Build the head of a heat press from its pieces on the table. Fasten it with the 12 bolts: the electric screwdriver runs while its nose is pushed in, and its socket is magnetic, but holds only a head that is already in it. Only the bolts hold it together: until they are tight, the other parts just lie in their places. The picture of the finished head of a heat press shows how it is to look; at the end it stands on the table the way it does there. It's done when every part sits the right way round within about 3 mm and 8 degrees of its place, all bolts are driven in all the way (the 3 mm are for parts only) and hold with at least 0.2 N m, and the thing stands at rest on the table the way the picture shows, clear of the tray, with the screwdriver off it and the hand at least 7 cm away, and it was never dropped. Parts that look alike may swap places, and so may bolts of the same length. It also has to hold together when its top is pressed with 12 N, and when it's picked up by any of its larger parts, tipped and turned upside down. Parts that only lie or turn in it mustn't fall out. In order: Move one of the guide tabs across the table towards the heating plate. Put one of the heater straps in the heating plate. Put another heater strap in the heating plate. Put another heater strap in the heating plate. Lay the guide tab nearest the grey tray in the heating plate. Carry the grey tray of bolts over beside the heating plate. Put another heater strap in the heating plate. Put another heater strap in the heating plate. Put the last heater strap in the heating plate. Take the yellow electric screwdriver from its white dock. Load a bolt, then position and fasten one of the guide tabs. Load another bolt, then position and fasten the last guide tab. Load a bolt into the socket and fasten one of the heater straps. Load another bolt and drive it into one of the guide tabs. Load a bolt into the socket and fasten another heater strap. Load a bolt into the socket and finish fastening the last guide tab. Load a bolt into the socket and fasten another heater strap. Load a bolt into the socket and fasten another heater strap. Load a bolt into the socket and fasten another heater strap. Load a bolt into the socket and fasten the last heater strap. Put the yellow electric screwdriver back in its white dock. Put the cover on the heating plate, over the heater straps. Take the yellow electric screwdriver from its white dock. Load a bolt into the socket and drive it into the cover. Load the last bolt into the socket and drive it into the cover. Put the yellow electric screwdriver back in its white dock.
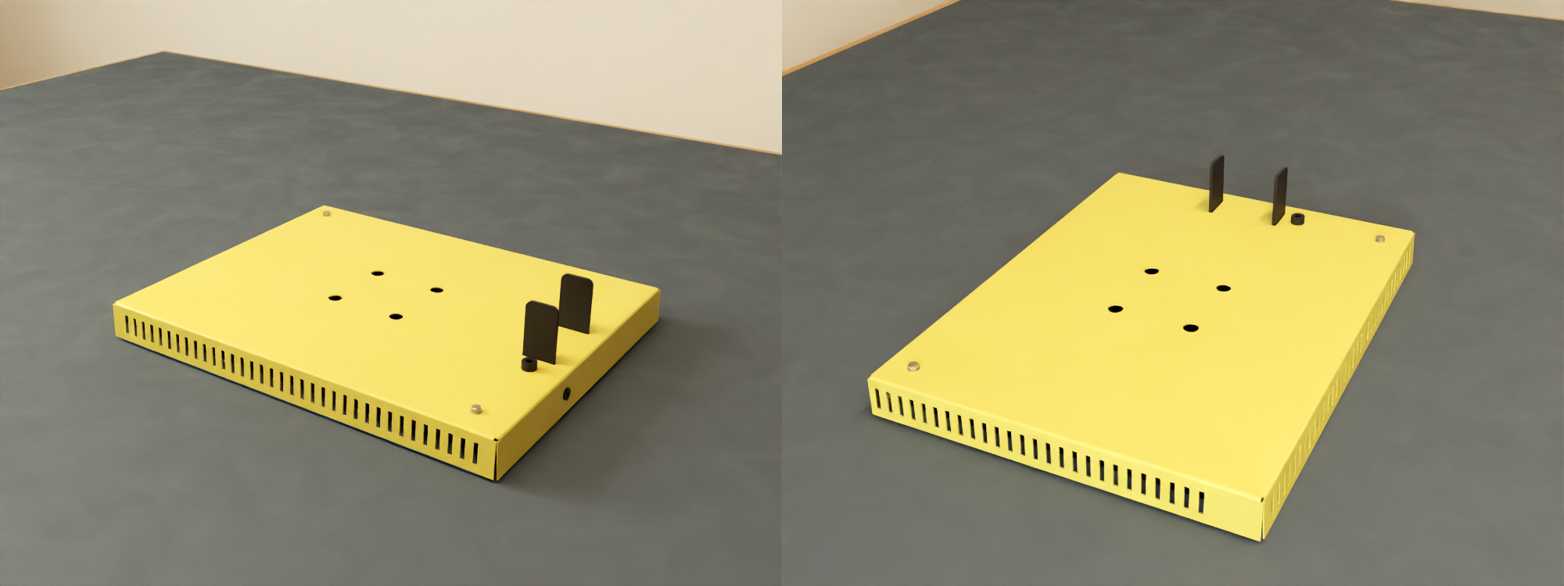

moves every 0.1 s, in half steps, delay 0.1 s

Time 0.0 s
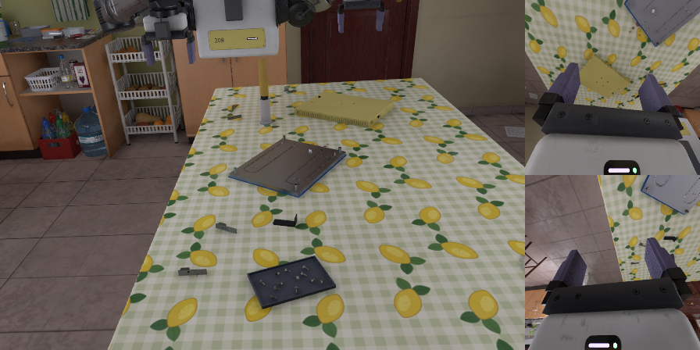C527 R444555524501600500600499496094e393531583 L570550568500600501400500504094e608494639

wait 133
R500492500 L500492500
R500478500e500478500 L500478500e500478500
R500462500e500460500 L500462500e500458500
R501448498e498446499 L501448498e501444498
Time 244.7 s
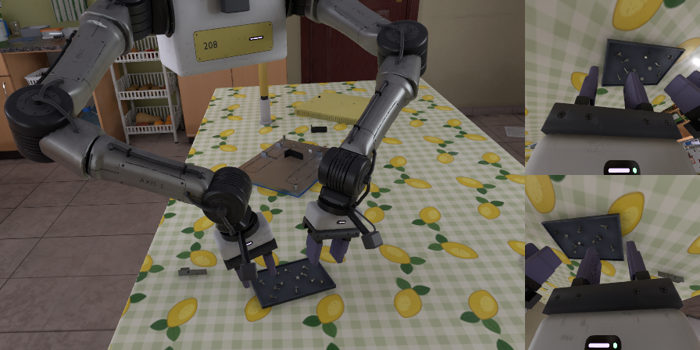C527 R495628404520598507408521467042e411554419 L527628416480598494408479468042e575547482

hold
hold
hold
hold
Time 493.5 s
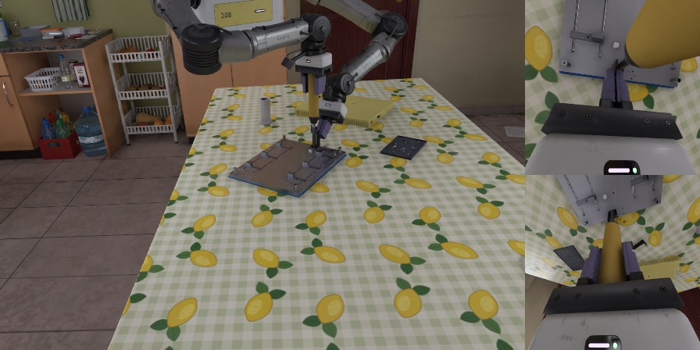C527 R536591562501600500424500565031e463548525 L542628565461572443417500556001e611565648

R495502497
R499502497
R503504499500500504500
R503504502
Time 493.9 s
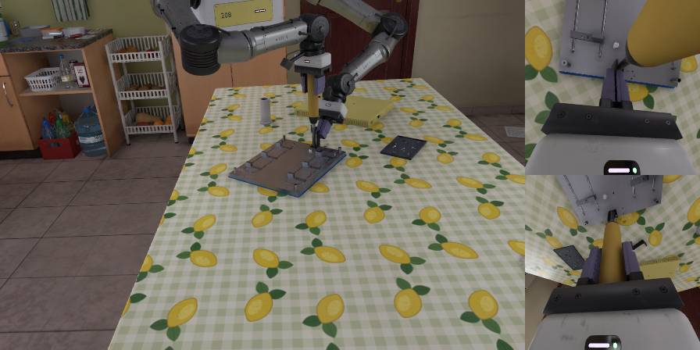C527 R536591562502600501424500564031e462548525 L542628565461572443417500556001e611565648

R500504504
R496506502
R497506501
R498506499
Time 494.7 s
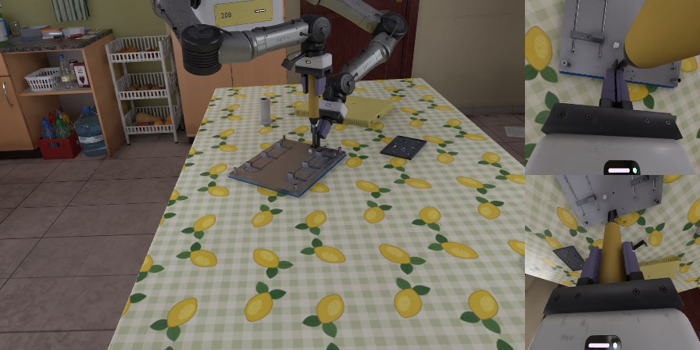C527 R536592562501600501424500564031e463548525 L542628565461572443417500556001e611565648

hold
hold
hold
hold
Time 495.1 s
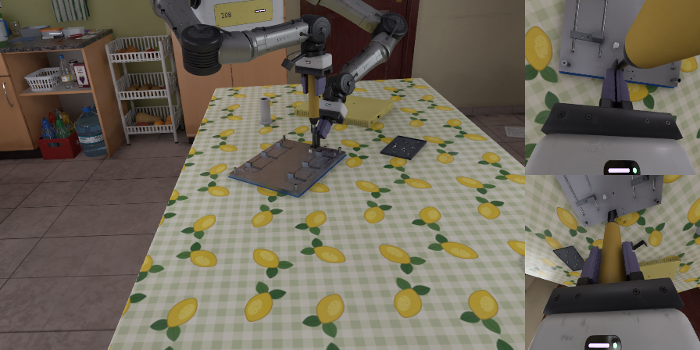C527 R536592562501600501424500564031e463548525 L542628565461572443417500556001e611565648

hold
hold
hold
hold
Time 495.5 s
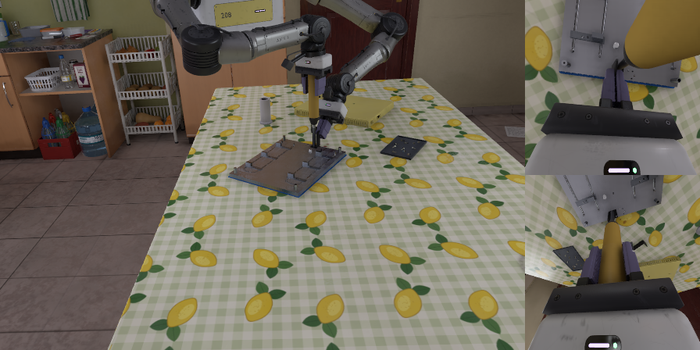C527 R536592562501600501423500564031e463548525 L542628565461572443417500556001e611565648

hold
hold
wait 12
R497506501
R497508501
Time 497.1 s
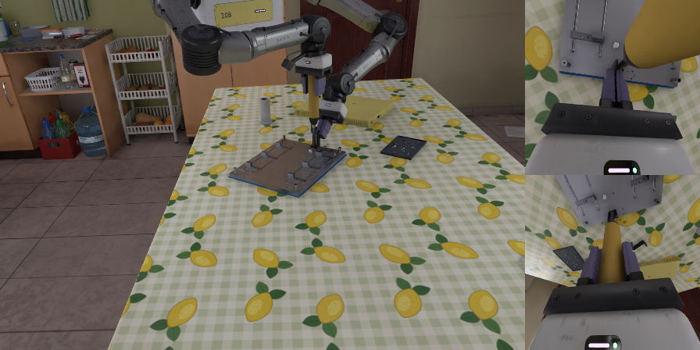C527 R536592562501600501424500564031e463548525 L542628565461572443417500556001e611565648

R497508501
R497508501
hold
R499508502
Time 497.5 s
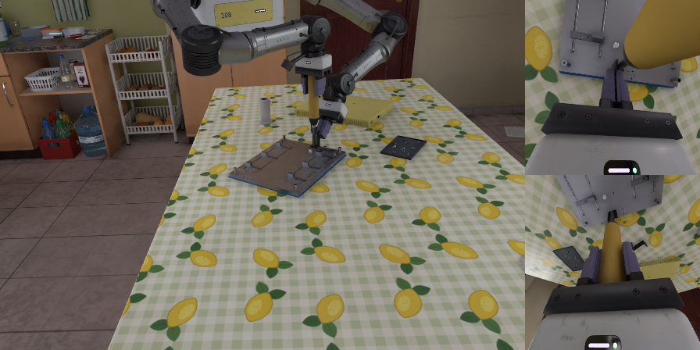C527 R536592562501600501423500564031e463549525 L542628565461572443417500556001e611565648

hold
R499508502
hold
R497508501
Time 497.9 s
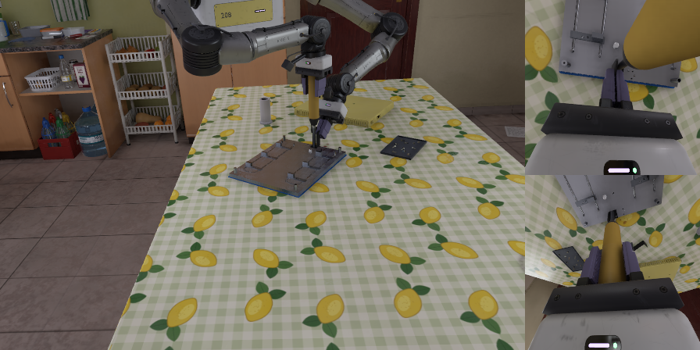C527 R536593562501600501424500564031e463549525 L542628565461572443417500556001e611565648

hold
hold
hold
hold
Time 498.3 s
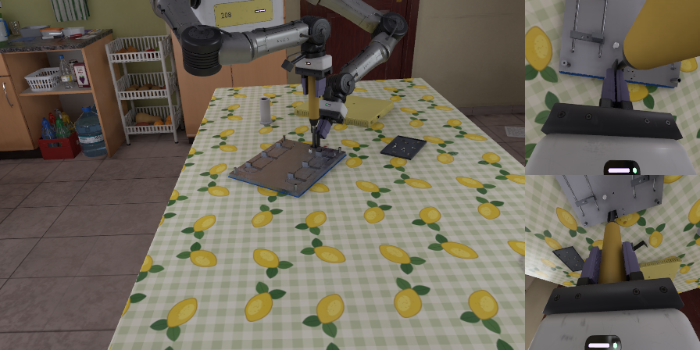C527 R536593562501600501423500564031e463549525 L542628565461572443417500556001e611565648

R498508499
hold
R497508501
R497508501
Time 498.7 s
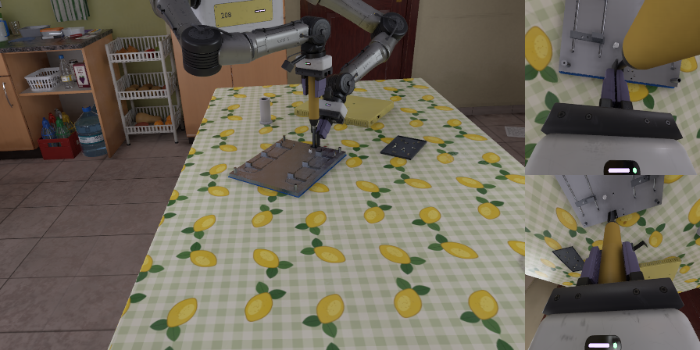C527 R536593562501600501423500564031e463549525 L542628565461572443418500557001e611565648

hold
hold
hold
hold
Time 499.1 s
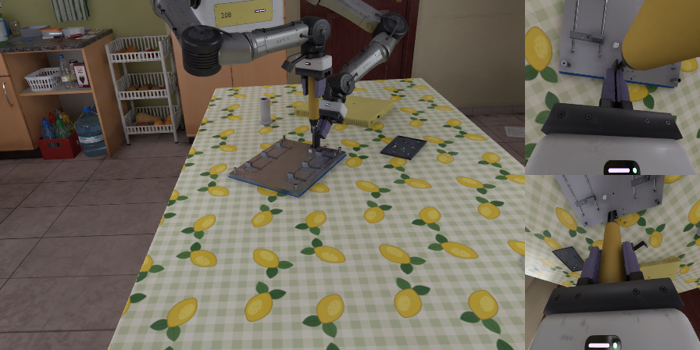C527 R536593562501600501423500564031e463549525 L542628565461572443418500557001e611565648

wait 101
Re501494498
Re505474491
Re508454486
Re513442487
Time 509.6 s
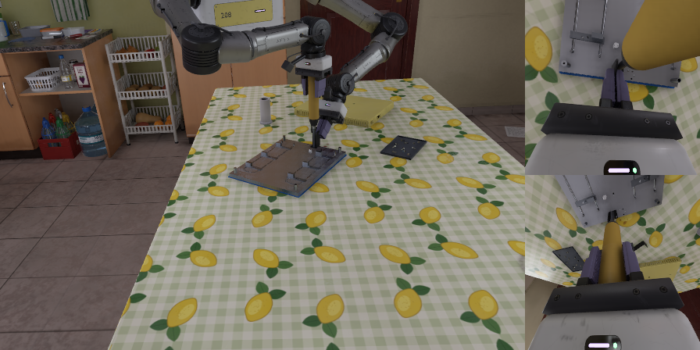C527 R536593562501600501423500564031e463547525 L542628565461572443418500557001e611565648

Re513438489
Re513448494
hold
hold
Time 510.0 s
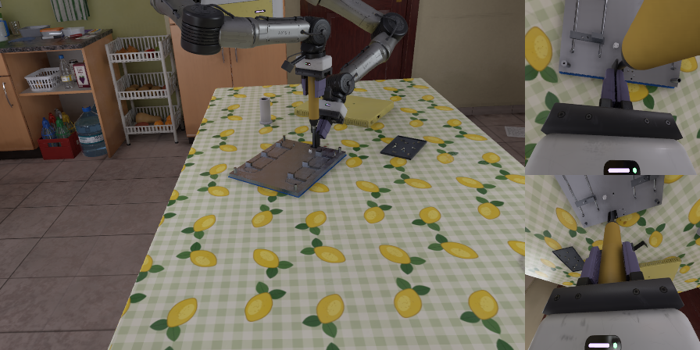C527 R536593562501600501423500564031e465535522 L542628565461572443418500557001e611566648

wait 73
L501502498500500500514
R497508501 L500502500500500500510
hold
L502502501
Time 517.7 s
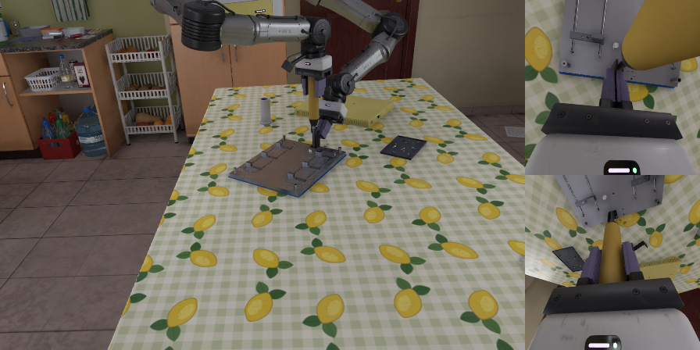C527 R536593562501600501423500564031e466534522 L542628565460572443418500557001e611565648

hold
hold
hold
L500496504
L504490509
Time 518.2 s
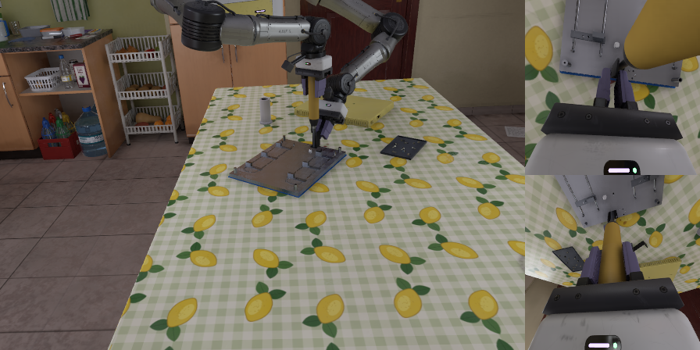C527 R536593562501600501423500564031e466534522 L542628565461572443418500557011e611565648

R497502501 L510482518
R497494501 L514474523
R496480500 L522474522500502496500
R495466497 L532482517502506489513
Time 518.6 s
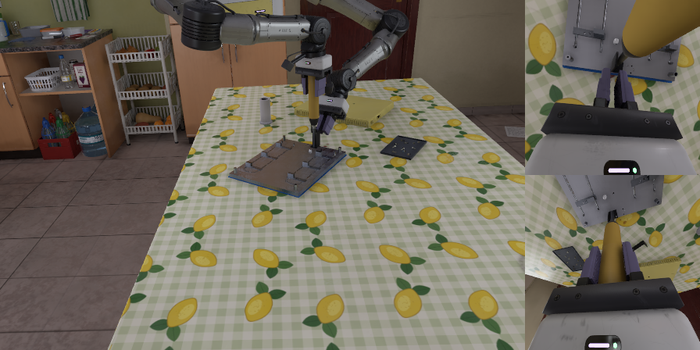C527 R536592562501600501423500564031e466533522 L545625568461572443418500557011e613563651

R496446495 L547492507504514479500
R500440496 L564500499507520469500e522440478
R499446497 L585508498509528459500
R497454498 L600510497512536453500
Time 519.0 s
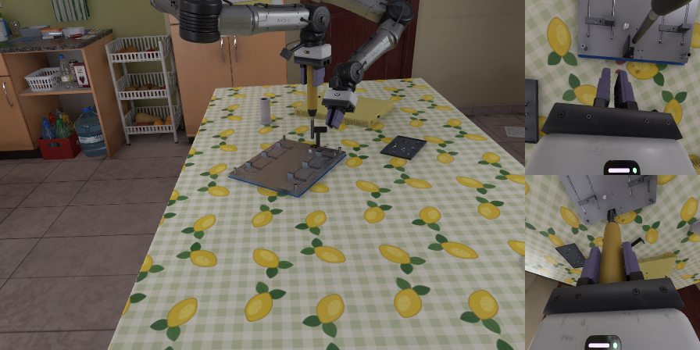C527 R535583561500600501424499564031e465528521 L554622570467579448424510564011e618553651

R491456499 L609512498517542449500
R489448498 L613510496519544449500
R488434497e486456492 L614512497522546452500
R484422500 L613512498525548454500
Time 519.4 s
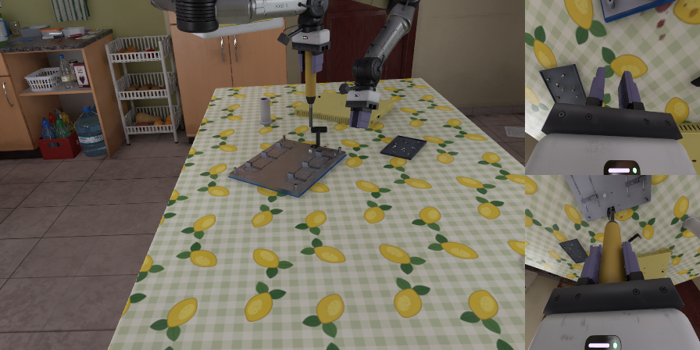C527 R534573561500600501424499564031e464523520 L576625570485592464451525584024e621539645

R483424501 L613510498529548457500
R483436501 L610508499531548460500
R487454502 L600506497529544468500
R493470500 L584508497525538473500e494500475
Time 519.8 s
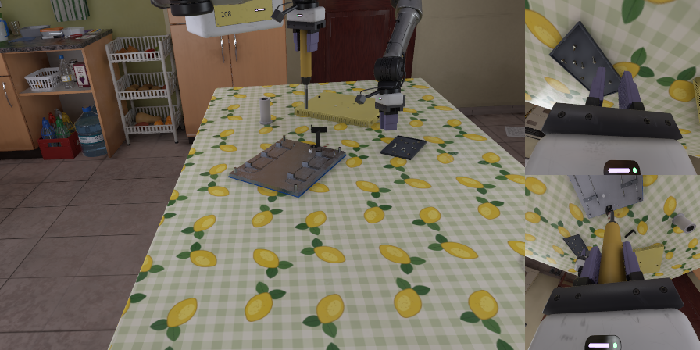C527 R530560561500600501423499564031e461514519 L597626569503598482485518597024e621531637

R497488501 L561518500520528482500
L538524502514518488500
L519522500507510492500
L508516498
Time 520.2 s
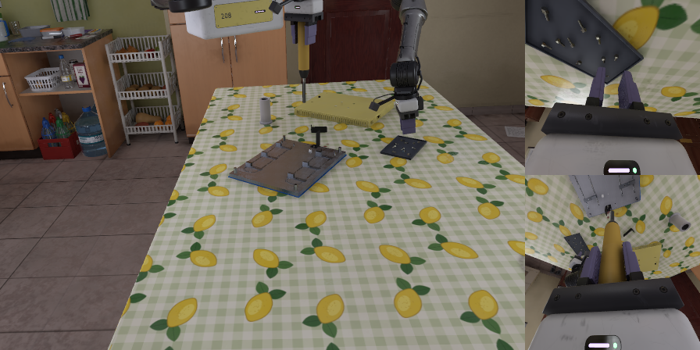C527 R529555561500600501424499564031e460512519 L612629569516599496511502599024e620532632

R500498500
L500504500
hold
hold
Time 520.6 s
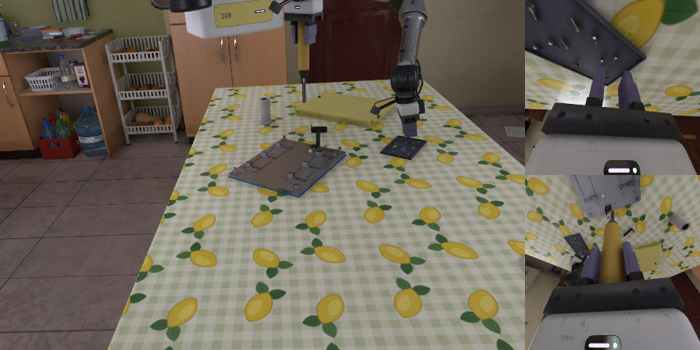C527 R529555561500600501424499564031e460512519 L614632569518598498514500599024e619533631

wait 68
L500500500500500500485
L500502500500498500500
L499506502500496500500
L499510502500494500500
L499510502
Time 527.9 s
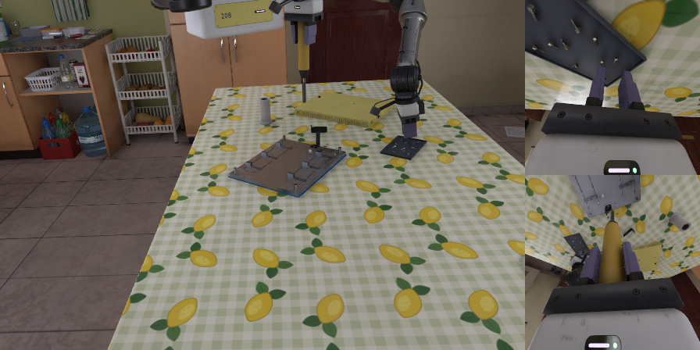C527 R529555561500600501424499564031e460512519 L614632569518598498513500599024e619533631

L500510500500496500500
L500510500
L498510499
L498510499
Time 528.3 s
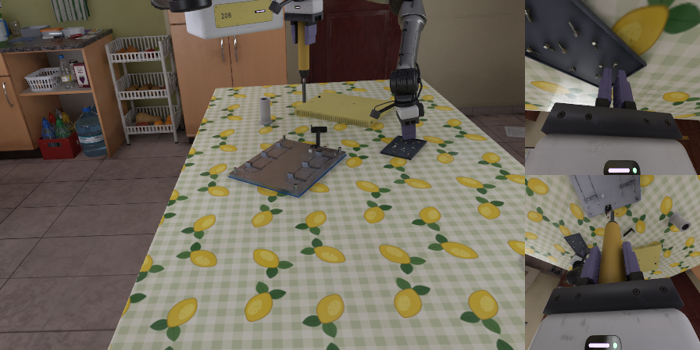C527 R529555561500600501424499564031e460512519 L614635569518598499510500600008e618535630

L500510500
L500508500
L500506500
L500504500
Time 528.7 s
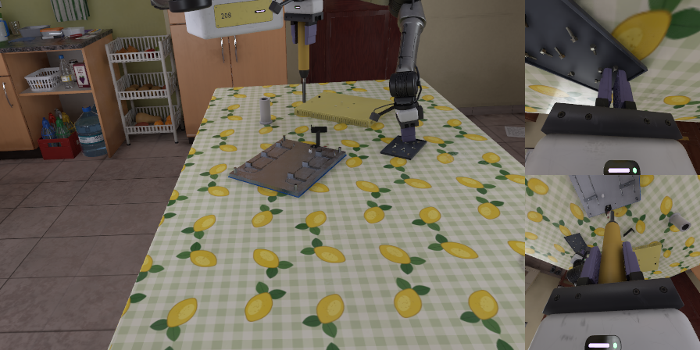C527 R529555561500600501424499564031e460512519 L614637569518598499510500600008e618536630

L502504501
L502504501500500500492
hold
hold
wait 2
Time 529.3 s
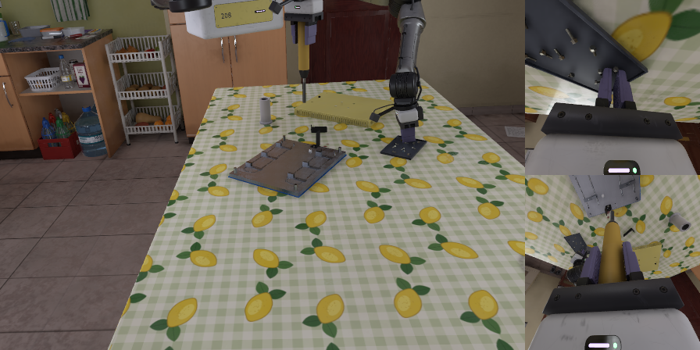C527 R529555561500600501424499564031e460512519 L614637569518598498510500599008e618536630

hold
hold
hold
hold
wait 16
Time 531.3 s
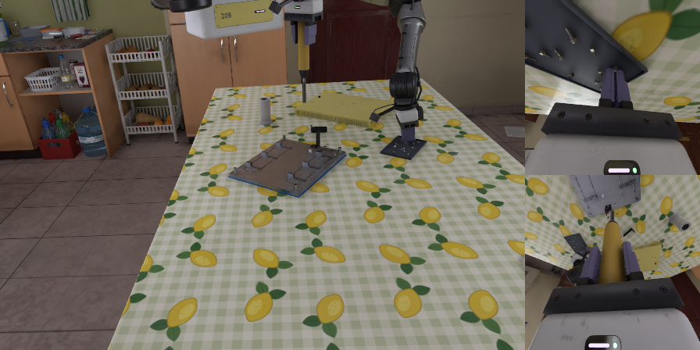C527 R529555561500600501424499564031e460512519 L614637569518598498510500600002e618536630

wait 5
L500502500
L502496501
L500488500
L500476500
R503498499 L491472499499498506500
R506498501 L477474500495494516500
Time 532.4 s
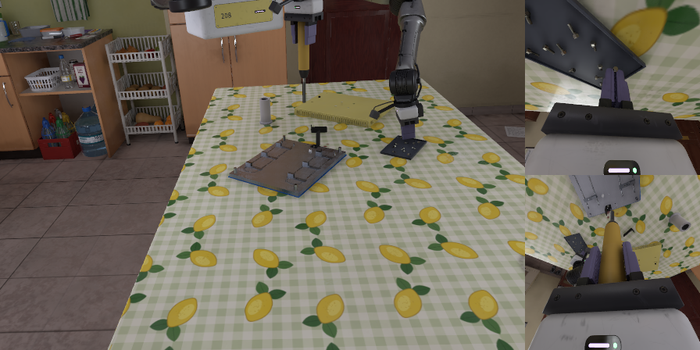C527 R529555561500600501424499564031e460512519 L613634569518598498510500600002e619535630

R514496508 L456478504491490527500
R527494517e528490512 L435476507485486540500
R548494525 L415470509481482554500e515500553
R570494535 L398464511481478566500
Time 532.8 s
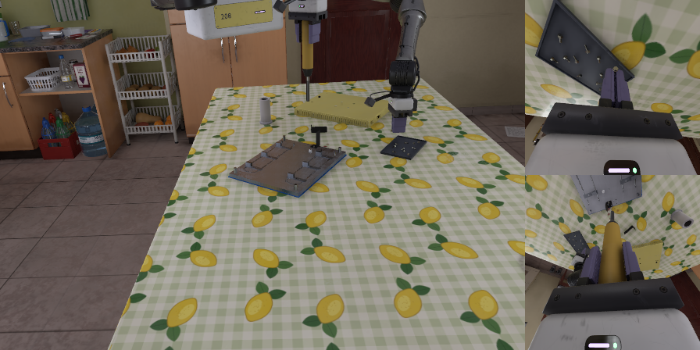C527 R532555563500600501424499564031e463511520 L605629570501600493503507600002e621534637

R580494541 L389458510483478574500
R579500543 L385458512486478578500
R566506538 L383456511487480579500
R547516526 L384454510492482579500
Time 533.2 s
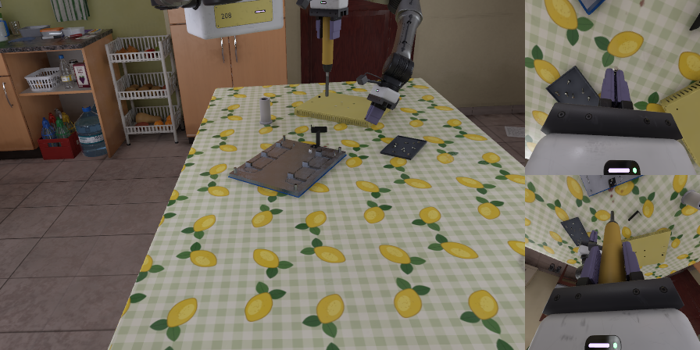C527 R549554572499600501424499564031e479510528 L580620573450583476478515596002e623537649

R527522514 L397456508496486572500
R510518503 L414462507498488562500e487548525
R503510499 L436470506499492548500
L458480503498496534500
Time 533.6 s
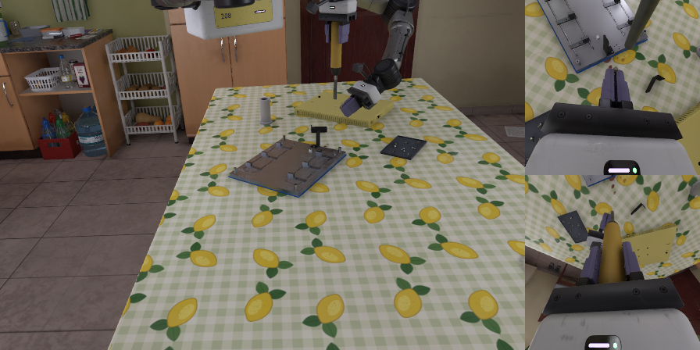C527 R554558575500600501424499564031e485513532 L560612574420551468464503593002e621547656

R501500498 L478488501498498520500
L493496500
hold
L500500500
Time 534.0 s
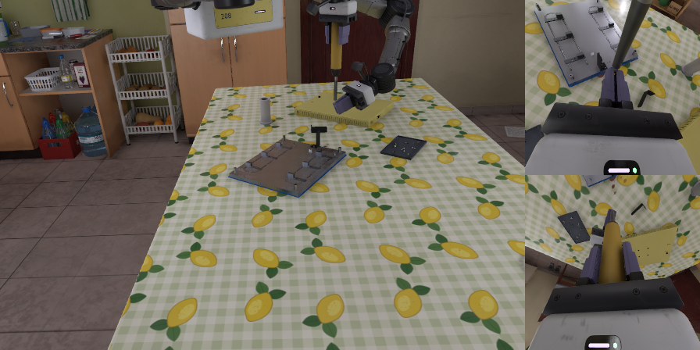C527 R554559575500600501424499564031e485513532 L555610575415540466463500593002e619552658

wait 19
R500500500
R499502502
R499506502
R499506502
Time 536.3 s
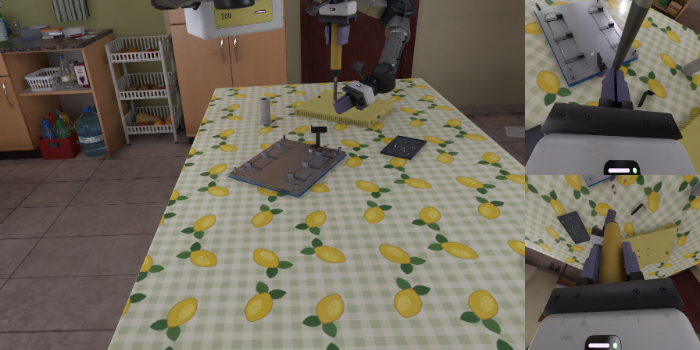C527 R554559575500600501424499564031e485514532 L555610575415540466463500593002e619552658

R498504499
R498502499
hold
R500500500
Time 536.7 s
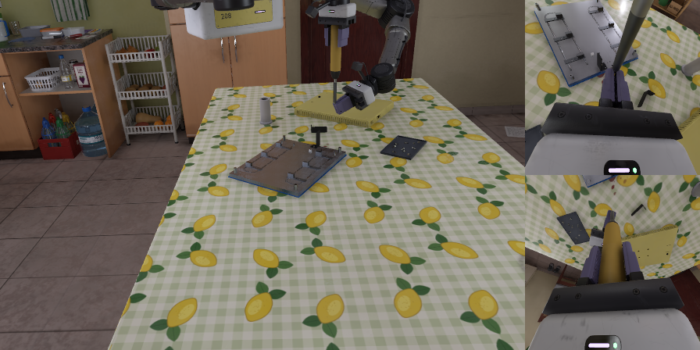C527 R554561575500600501424499564031e485514532 L555610575415540466463500593002e619552658

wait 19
R502500501
R502502501500494500500
R500500500500484500500
R498500499501476498500
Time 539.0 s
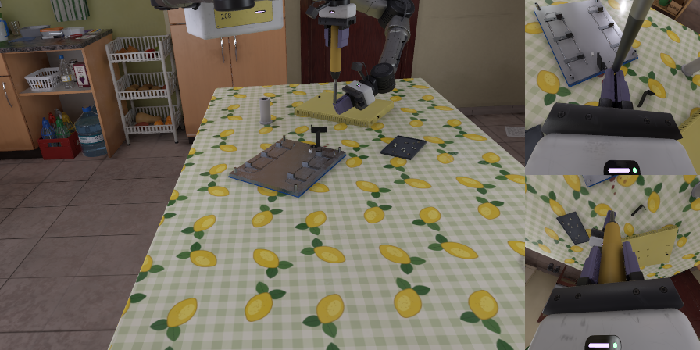C527 R554561575500600500423499563031e485515532 L555610575415541466463500593002e619552658

R498498499501474498500
R500498500500472500500
R502498501500472500500e502494501
R502498501500474500500
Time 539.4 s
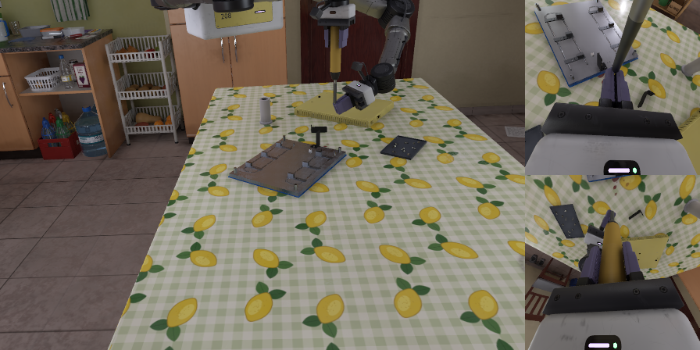C527 R554561575500600501412500548031e485515532 L555610575415540466463500593002e619552658

R500498500500474500500
R500500500501474498500
R500498500501472498500
R501498498501472498500
